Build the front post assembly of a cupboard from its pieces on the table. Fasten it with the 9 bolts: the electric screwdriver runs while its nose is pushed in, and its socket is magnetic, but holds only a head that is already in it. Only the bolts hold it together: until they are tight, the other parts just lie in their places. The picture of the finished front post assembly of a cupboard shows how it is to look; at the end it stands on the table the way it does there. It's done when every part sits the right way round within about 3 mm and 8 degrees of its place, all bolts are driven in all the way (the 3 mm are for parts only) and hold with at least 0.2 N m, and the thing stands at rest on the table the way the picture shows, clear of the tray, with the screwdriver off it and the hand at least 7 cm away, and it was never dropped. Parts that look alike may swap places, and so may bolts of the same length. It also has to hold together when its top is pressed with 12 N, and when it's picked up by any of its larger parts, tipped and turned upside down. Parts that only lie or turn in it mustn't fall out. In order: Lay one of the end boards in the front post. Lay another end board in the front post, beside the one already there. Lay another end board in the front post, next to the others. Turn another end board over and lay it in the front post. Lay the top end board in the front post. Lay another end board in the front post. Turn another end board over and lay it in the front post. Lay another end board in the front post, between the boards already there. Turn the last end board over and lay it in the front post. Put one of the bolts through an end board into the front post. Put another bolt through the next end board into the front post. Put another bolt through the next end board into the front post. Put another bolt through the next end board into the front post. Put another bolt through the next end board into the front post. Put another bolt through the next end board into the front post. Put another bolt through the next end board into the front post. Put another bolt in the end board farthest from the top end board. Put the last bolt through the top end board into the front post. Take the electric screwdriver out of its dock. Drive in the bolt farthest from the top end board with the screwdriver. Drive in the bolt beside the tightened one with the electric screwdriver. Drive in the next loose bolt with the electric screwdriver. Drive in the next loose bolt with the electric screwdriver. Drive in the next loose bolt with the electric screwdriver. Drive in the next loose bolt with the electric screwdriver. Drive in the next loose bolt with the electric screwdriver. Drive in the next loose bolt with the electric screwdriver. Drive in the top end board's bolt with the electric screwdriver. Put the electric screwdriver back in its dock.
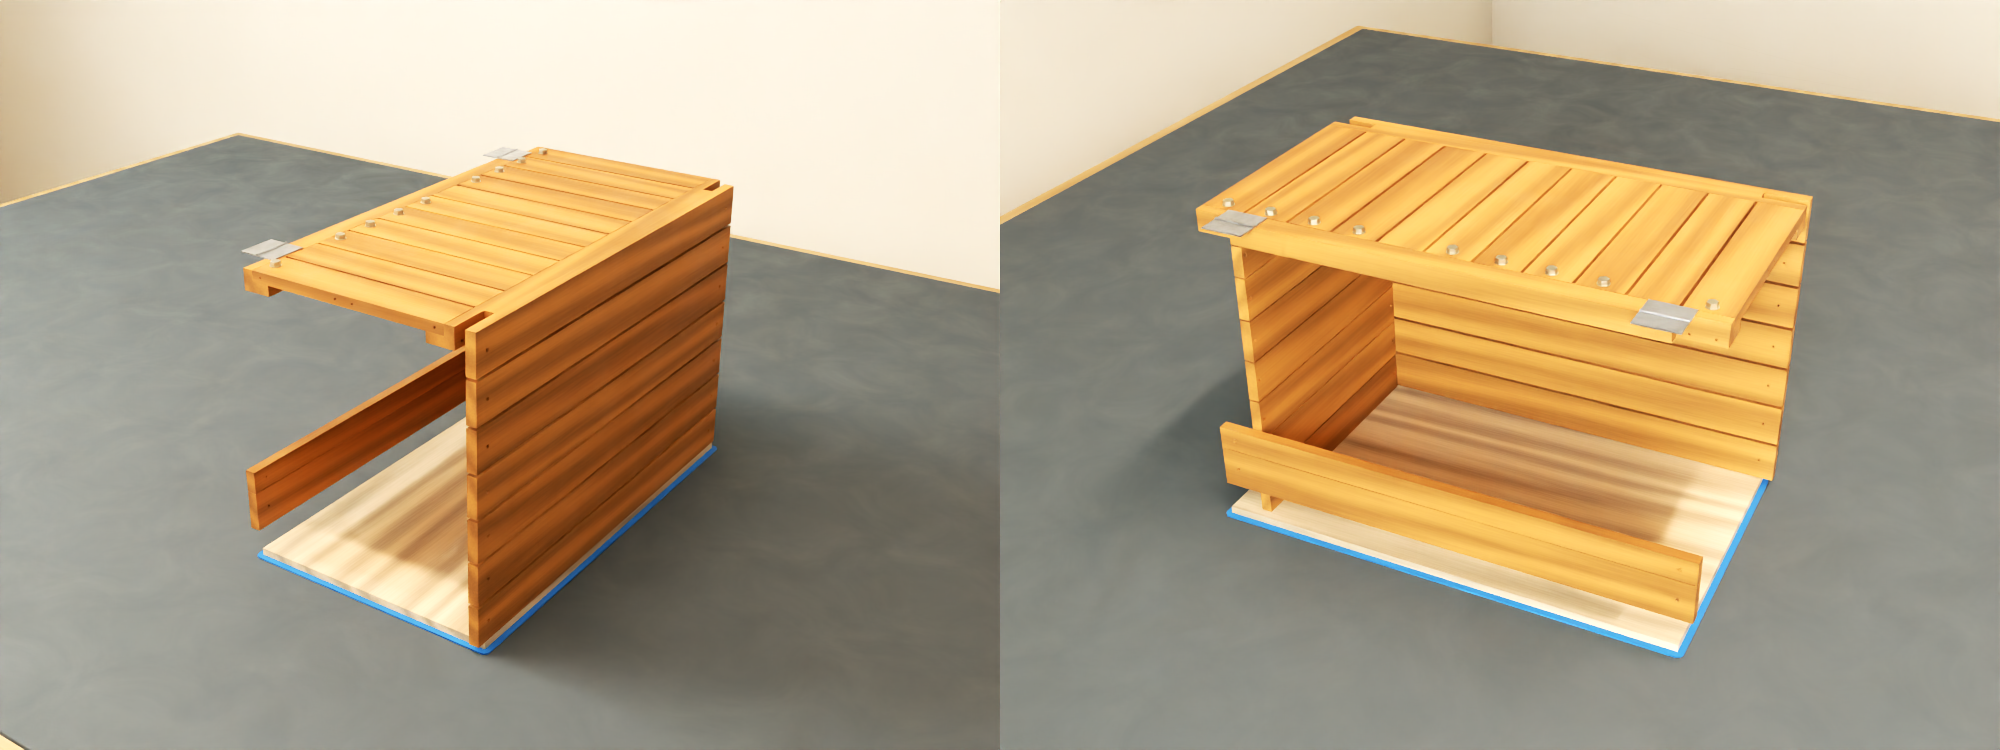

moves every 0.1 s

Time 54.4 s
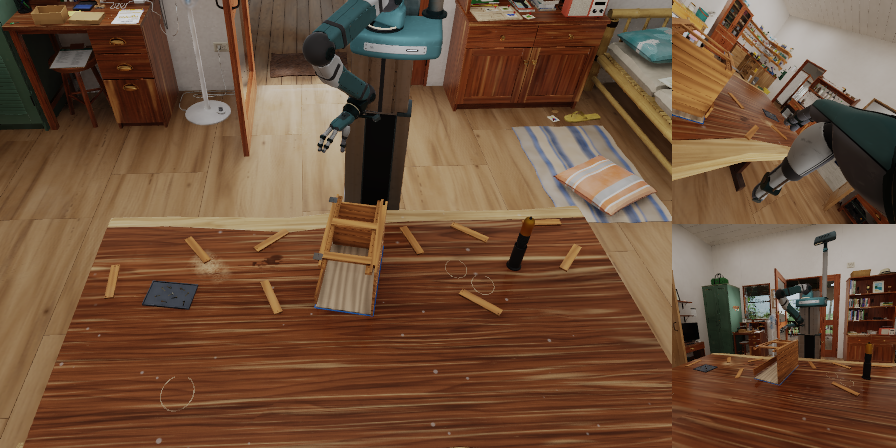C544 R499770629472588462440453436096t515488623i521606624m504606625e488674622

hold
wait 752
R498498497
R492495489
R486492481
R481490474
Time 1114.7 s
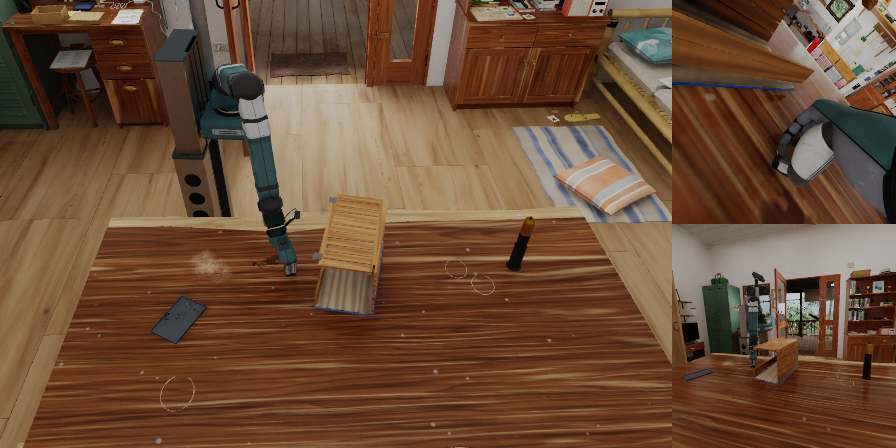C544 R464821527502600495535494407000t517539606i519551608m507544572e436690591

hold
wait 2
Rt500501500
Rt500498500i500502500
Rt500496500i499504500
Rt500495500i499505500
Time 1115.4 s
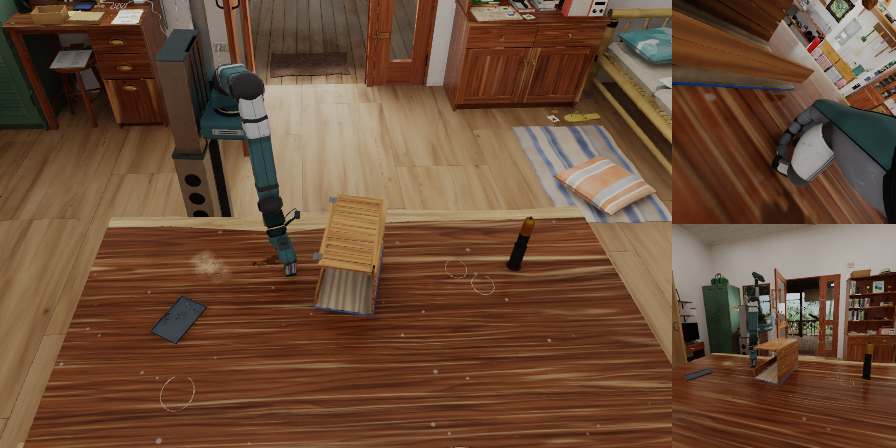C544 R464821527502600495535494407000t517537606i519553608m507544572e436690591

Rt500499500i499506500m500500501
hold
Rm500500501
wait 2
Rm500500501
hold
R500499501
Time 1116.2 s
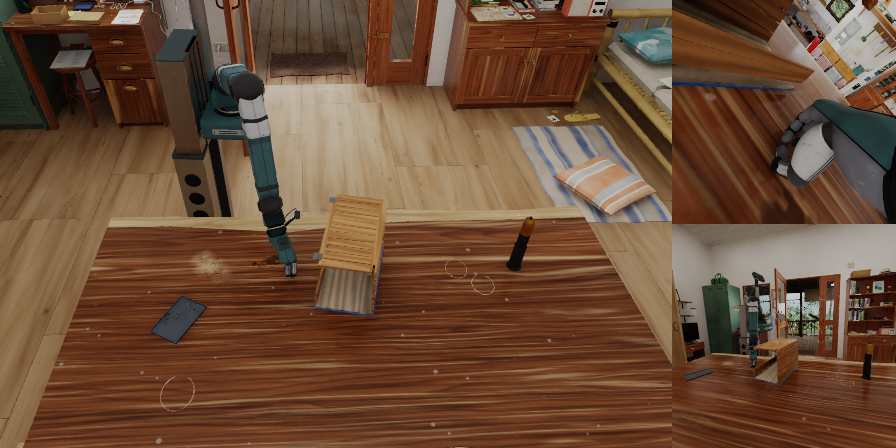C544 R464821527502600495535494407000t517536606i518558608m507544574e436690591

R500496501
R499492501
R499489501
R500489500
R500493500
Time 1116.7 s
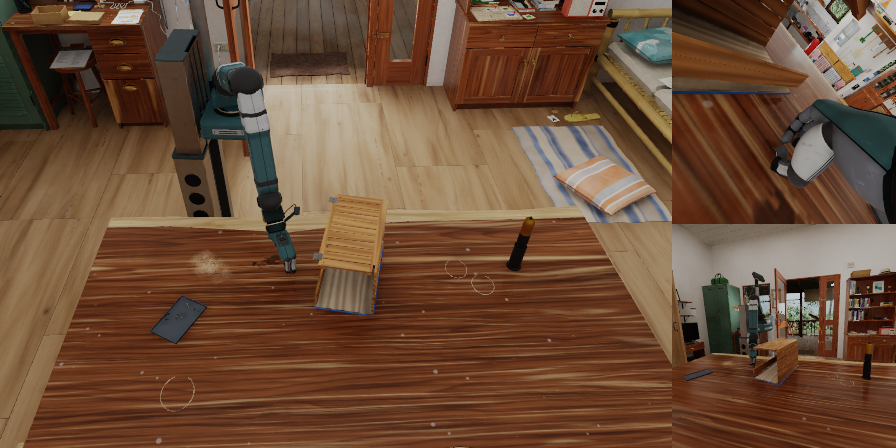C544 R464816528502600495535494407000t517536606i518558608m507544574e435687592

hold
hold
hold
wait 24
R497497499498502498500
R494493498497503497500t500499500
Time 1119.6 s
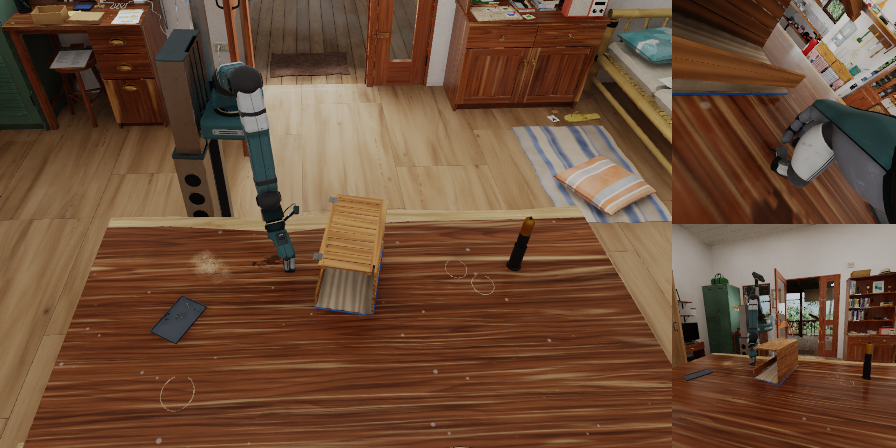C544 R463816528504600493534492406000t517536606i518559608m507544574e435686593

R492491498496504496500t500500501i500499500
R493492498496504496500
R496495499t500501500
hold
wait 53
R500501500
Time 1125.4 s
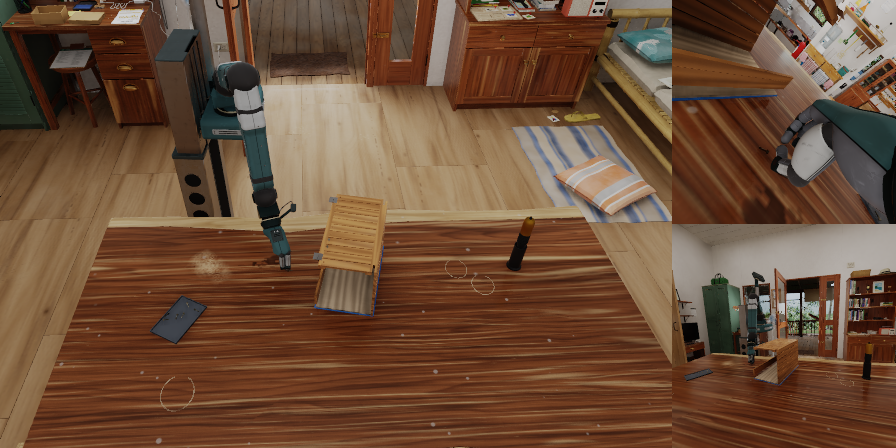C544 R461813527507599489529487405000t517536606i518558608m507544574e433684593

R505505502500499500500
R510509503500498500500
R509510503
R506509502
R503509502
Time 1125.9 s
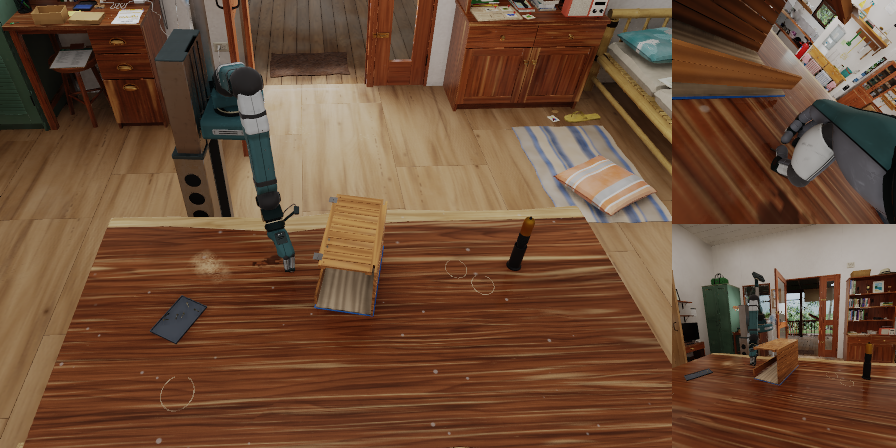C544 R464817528508599489531487406000t517536606i518558608m507544574e435688592

R501509501499500500500
R500509500
R500508500500500500500
hold
hold
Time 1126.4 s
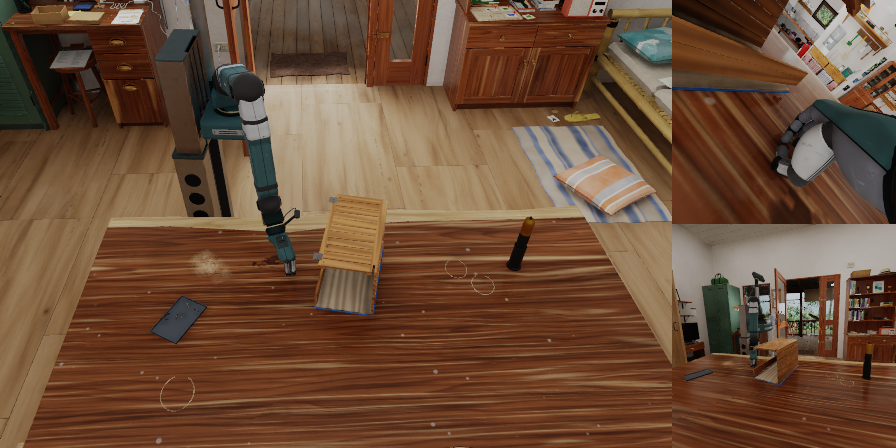C544 R465821528508599489531487406000t517536606i518558608m507544574e436691591

hold
hold
hold
Rt500499500
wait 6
Rt500500501
hold
Rt501500501
Rt501504500i501495500
R500501500t500504500
Rt500504500i501495500
Rt500503500i500497500
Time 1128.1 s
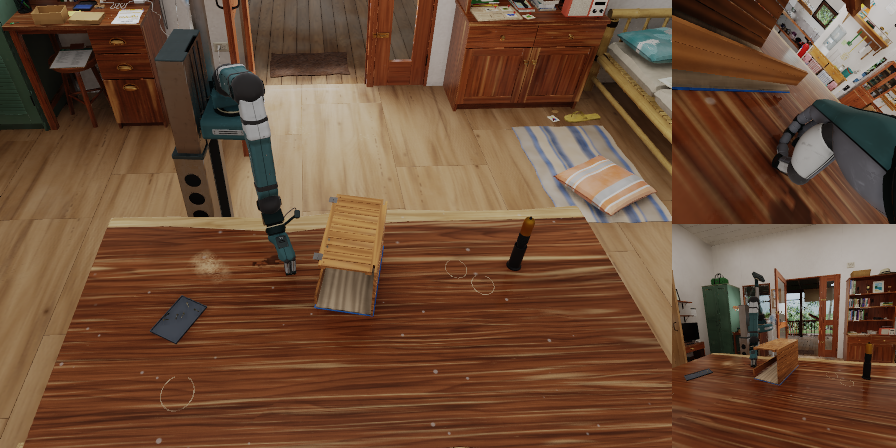C544 R465821528508599489531487406000t518540606i519553608m507544574e436691591

Rt500501500i500499500
Rt500501498i500498498m500500499
Rm500500497
Rt500501499
Rm500500497
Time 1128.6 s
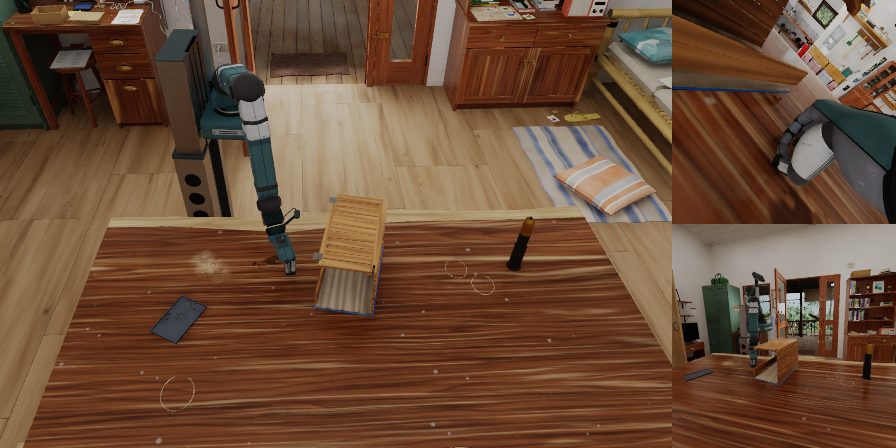C544 R465821528508599489531487406000t518539606i519552608m507544571e436691591

Rm500500497
hold
hold
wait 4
R500499500t500501500
R500498500i500499500
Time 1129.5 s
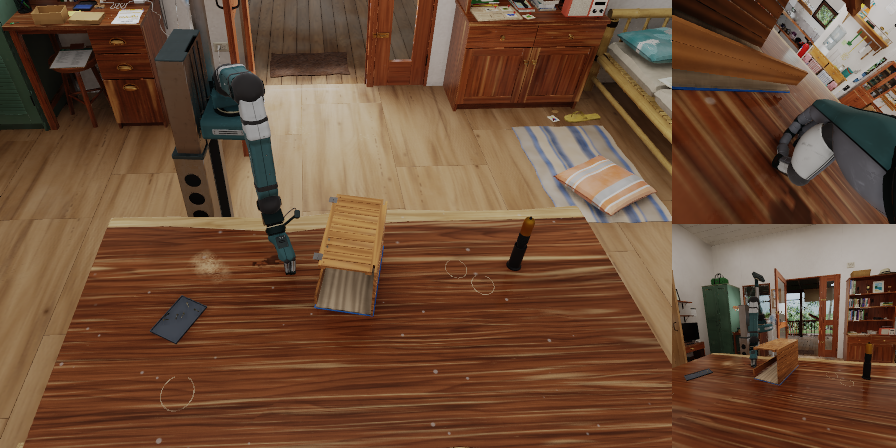C544 R465821528508599489531487406000t518539606i519552608m507544569e436691591

R500496500t500500499m500500501
R500495500t500500499
R501494500m499500502
R501494500t500501500
R500496500
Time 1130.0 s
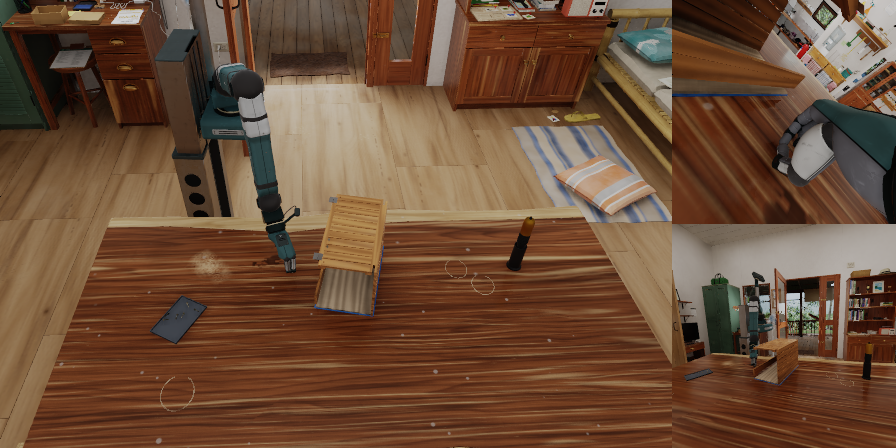C544 R465818528508599489532487406000t517539606i519552608m506544570e436689592

R500498500m500500501
hold
hold
Rm500500501
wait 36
R500495500
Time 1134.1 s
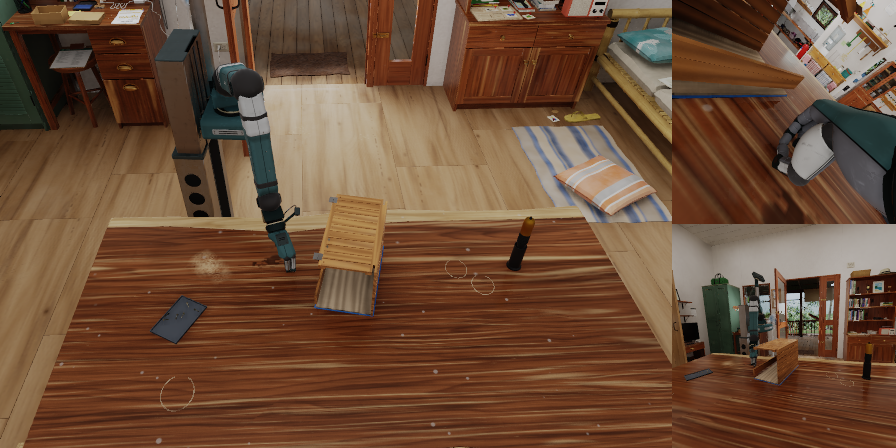C544 R465818528508599489532487406000t517539606i519552608m506543572e436688592

R500487501
R501478501499498501500
R503470499497496503500
R506462498495494504500
R508456496494492505500
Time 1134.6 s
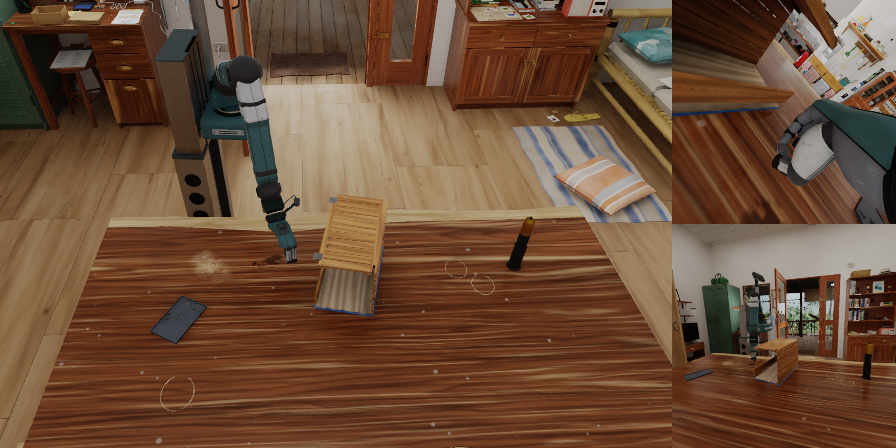C544 R466805527505599485537484409000t517539606i519552608m506543572e435678597

R509453496494491505500
R510451496494491505500
R511450497493491506500
R513449497492490506500
R514454498492489507500
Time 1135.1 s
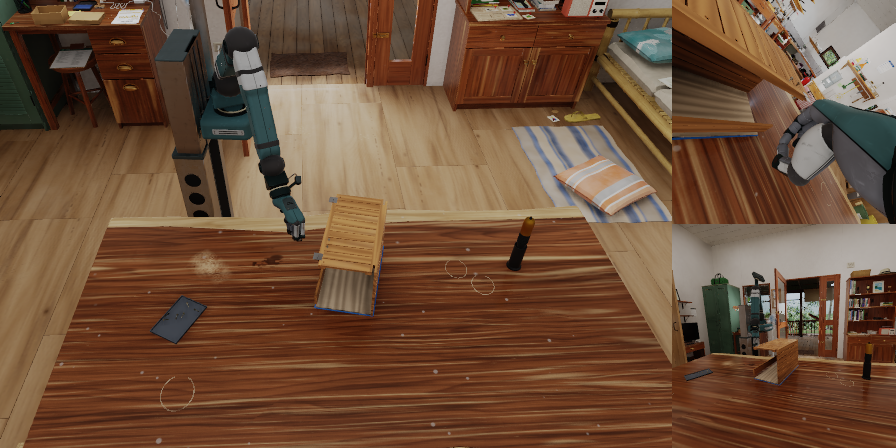C544 R471778525498596472554478419000t517539606i519552608m506543572e432663609

R514463498491489508500
R515472498490488508500
R515480497489488508500
R514487497489489508500
R515492498489489508500
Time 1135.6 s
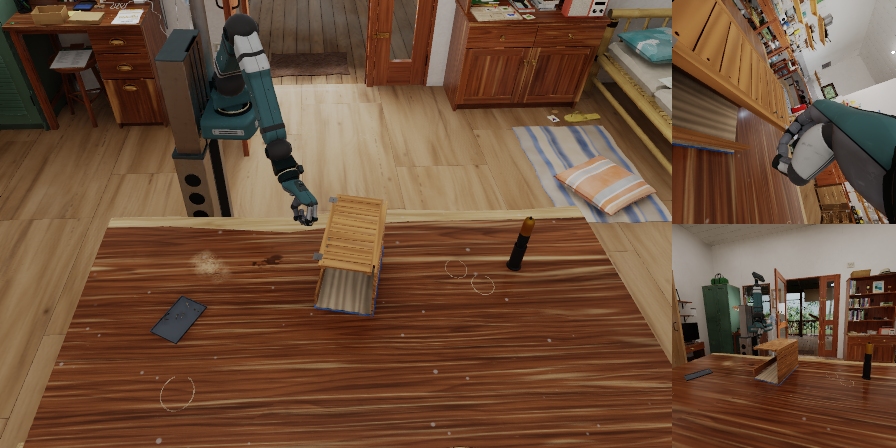C544 R478764523491588454573474437000t517539606i519552608m506543572e433658615

R515495498488489508500
R515498497488489508500
R515500497488490509500
R515501498488490509500
R514502499487490509500
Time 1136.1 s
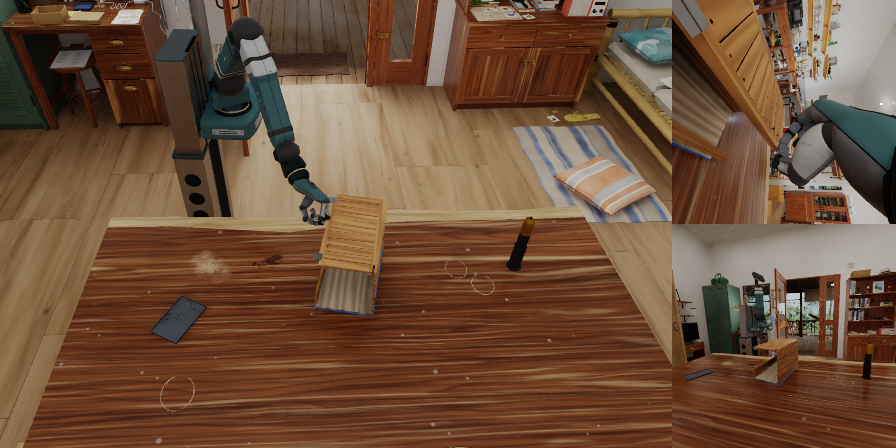C544 R486762520489575434588477458000t517539606i519552608m506543572e436660614

R515502499487490509500
R516501499487491508500
R515501498487491508500
R514501499488492508500
R513500499489493507500
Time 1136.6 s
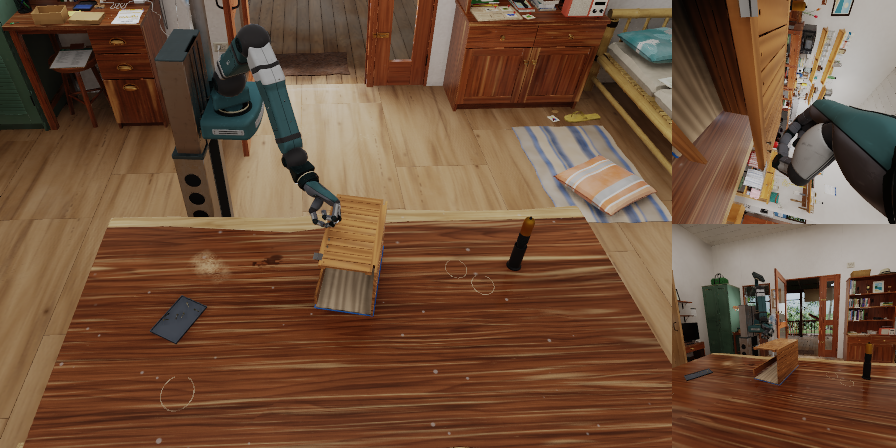C544 R494762518490555417597485478000t517539606i519552608m506543572e441665612

R510502500491495505500
R507503500493496504500
R505505500496497503500
R503508500498498502500
R502510499
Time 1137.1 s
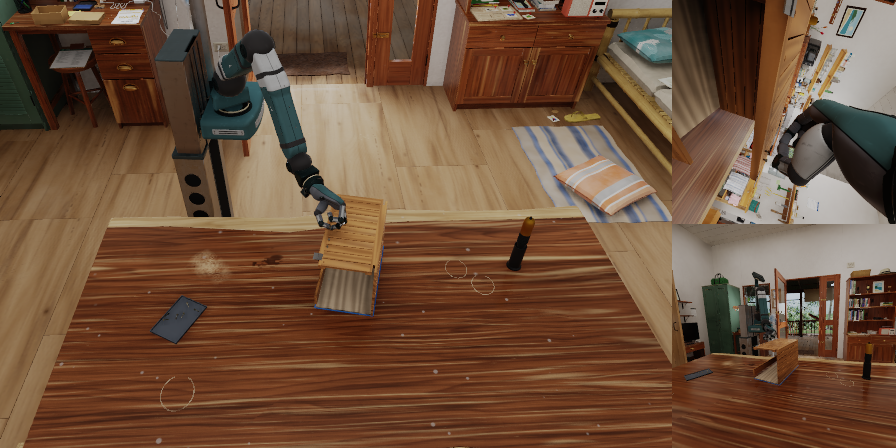C544 R497764518492545411599491486000t517539606i519552608m506543572e444668610

R501510499499500500500
R500508500
hold
R500501500
hold
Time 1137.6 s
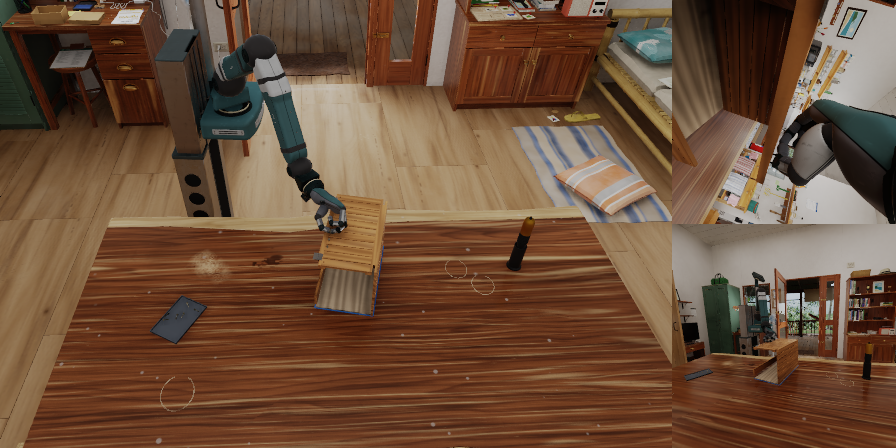C544 R498767517492544411599491486000t517539606i519552608m506543572e445670609

hold
hold
hold
hold
hold
hold
hold
hold
hold
hold
hold
hold
hold
hold
hold
hold
hold
hold
hold
hold
hold
hold
hold
hold
hold
hold
R500501501
R500501502
hold
hold
R500500500500500500500
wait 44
Rt500498500i500502500
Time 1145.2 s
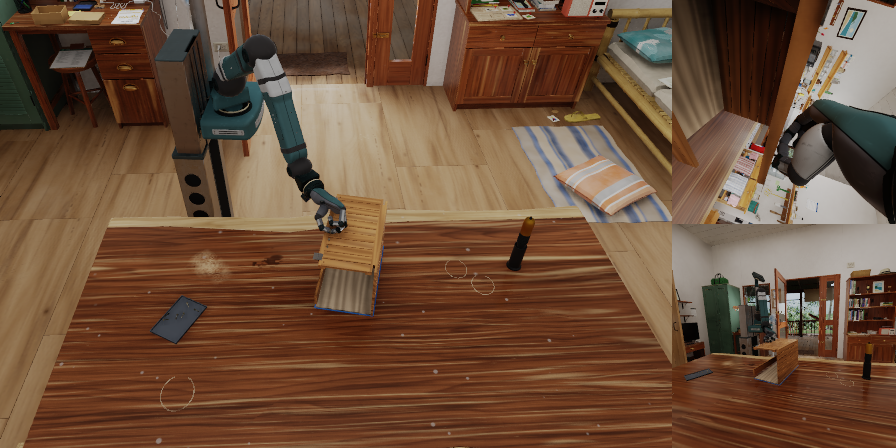C544 R498767518492544411599491486000t517539606i519552608m506543572e445670609

Rt500496500i500504500
Rt500492500i499510500
Rt500489499i498516500m500500501
Rt499490500m500500502
Rt500493501i499507500
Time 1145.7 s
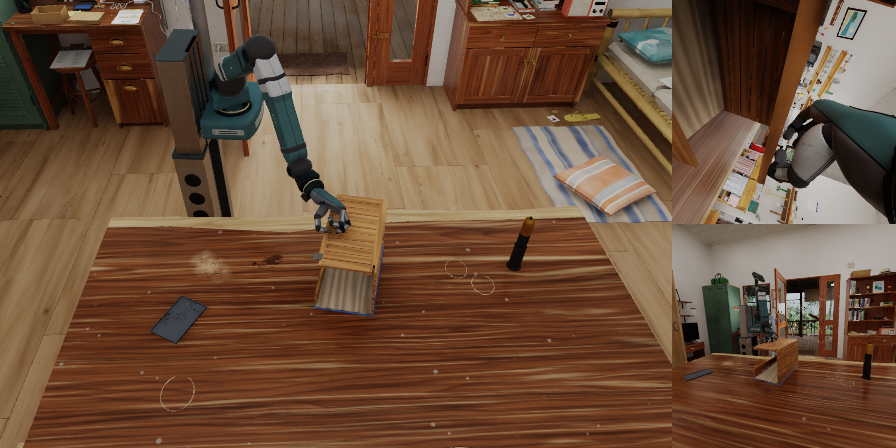C544 R498767518492544411599491486012t517528605i517568608m506543573e445670609

Rt500496501
hold
hold
hold
hold
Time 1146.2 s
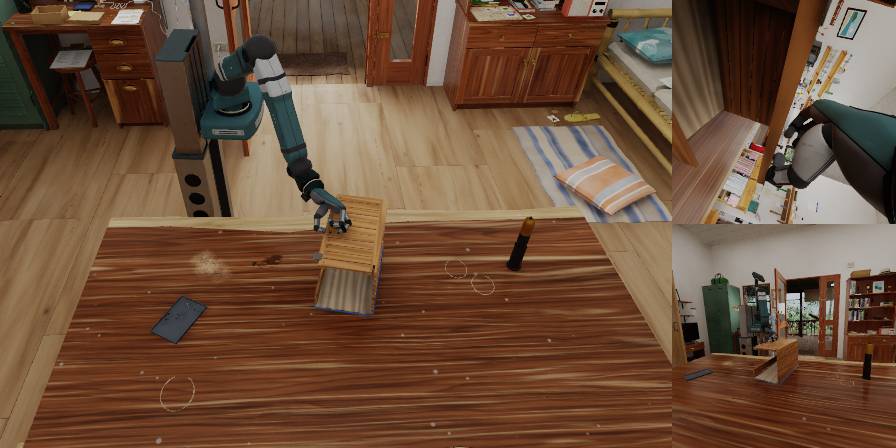C544 R498767518492544411599491486017t517524606i517570608m506543574e445670609

hold
hold
hold
hold
hold
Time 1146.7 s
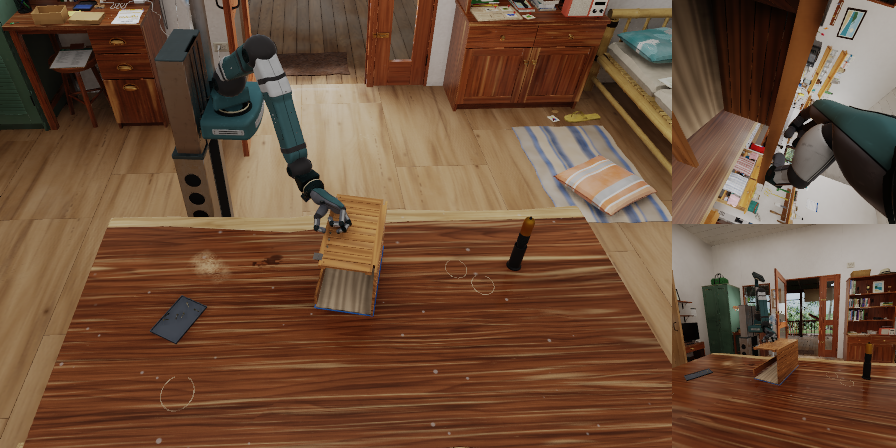C544 R498767518492544411599491486017t517524606i517570608m506543574e445670609

hold
hold
hold
hold
hold
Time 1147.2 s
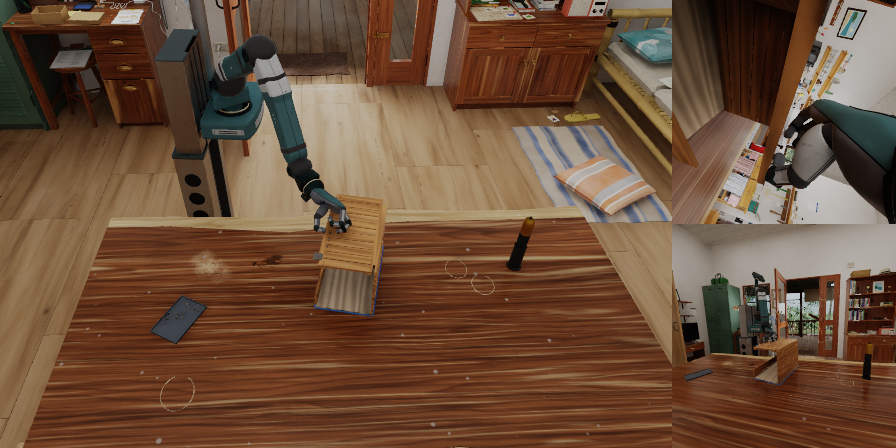C544 R498767518492544411599491486017t517524606i517570608m506543574e445670609

hold
hold
hold
hold
hold
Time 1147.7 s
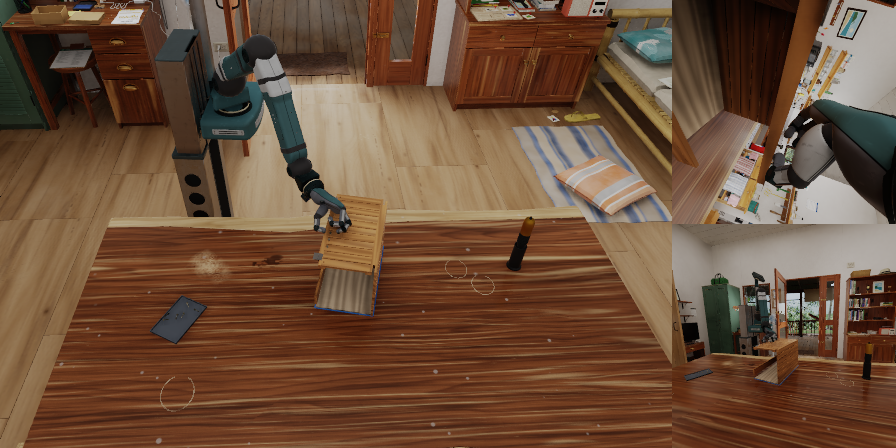C544 R498767518492544411599491486017t517524606i517570608m506543574e445670609

hold
hold
hold
hold
hold
hold
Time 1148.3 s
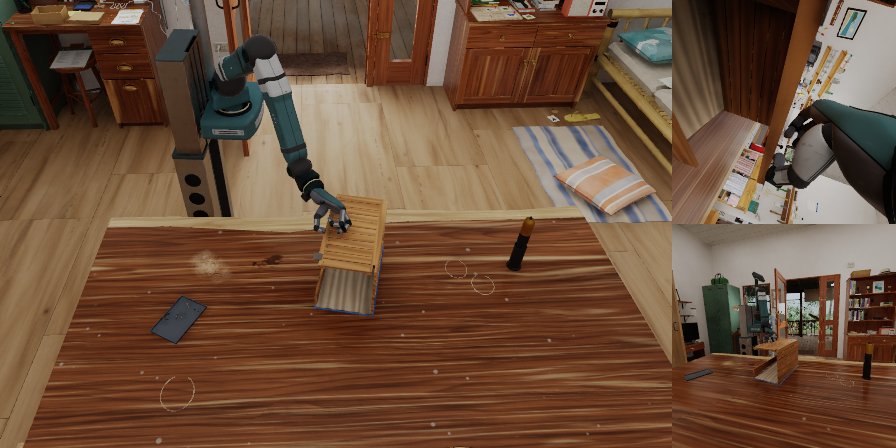C544 R498767518492544411599491486017t517524606i517570608m506543574e445670609

hold
hold
hold
hold
hold
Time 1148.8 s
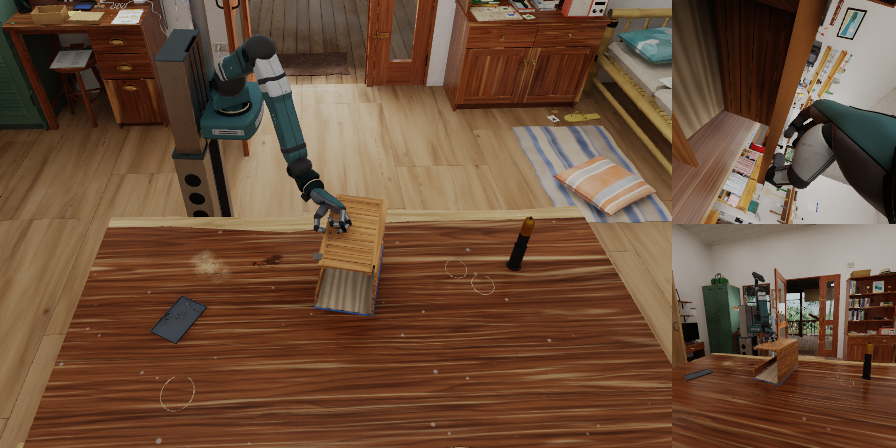C544 R498767518492544411599491486017t517524606i517570608m506543574e445670609

hold
hold
hold
hold
hold
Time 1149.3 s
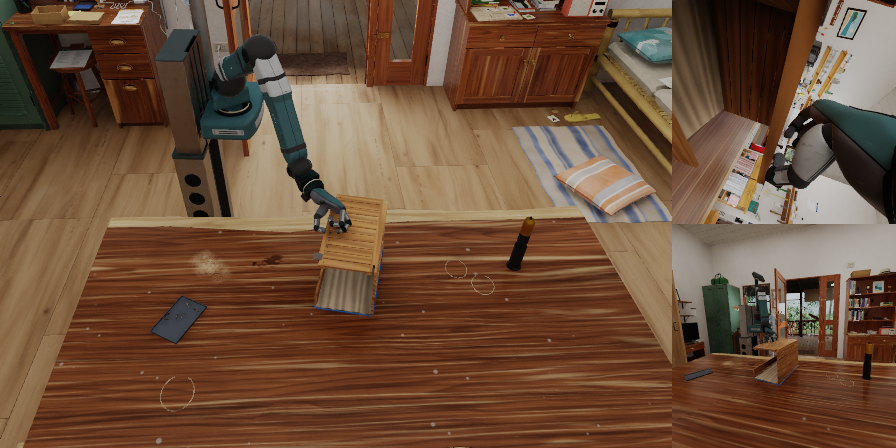C544 R498767518492544411599491486017t517524606i517570608m506543574e445670609

hold
hold
hold
hold
hold
